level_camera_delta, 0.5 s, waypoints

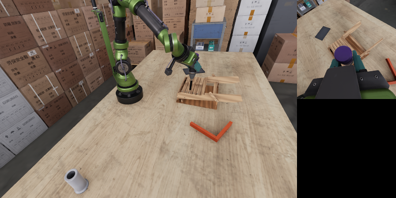R 190 287 612, 57 67 47, 61 3 -79, 39. Camera 504, -6 60 80, 100 10 0

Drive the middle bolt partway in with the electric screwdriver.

R494501500500500497462
